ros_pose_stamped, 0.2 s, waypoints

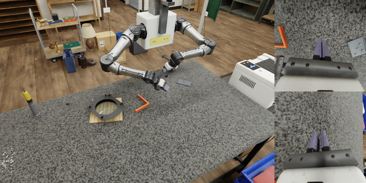R 516 -198 125, 30 71 -64, 82 14 55, 10. L 378 -109 152, -32 -19 -93, -4 98 -19, 1. Base. Camera 1309 -844 942, -68 34 -65, 45 89 0
right_pose: {position: {x: 0.5157, y: -0.1982, z: 0.1250}, orientation: {x: -0.505, y: -0.751, z: -0.417, w: 0.079}}
right_gripper: {position: 0.0096}
left_pose: {position: {x: 0.3776, y: -0.1090, z: 0.1519}, orientation: {x: 0.002, y: -0.982, z: 0.096, w: 0.162}}
left_gripper: {position: 0.0013}
base: {forward: 0.0000, left: 0.0000, turn_left: 0.000}

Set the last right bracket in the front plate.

right_pose: {position: {x: 0.4975, y: -0.1921, z: 0.1260}, orientation: {x: -0.444, y: -0.763, z: -0.462, w: 0.089}}
right_gripper: {position: 0.0098}
left_pose: {position: {x: 0.3774, y: -0.1089, z: 0.1517}, orientation: {x: 0.003, y: -0.982, z: 0.096, w: 0.162}}
left_gripper: {position: 0.0051}
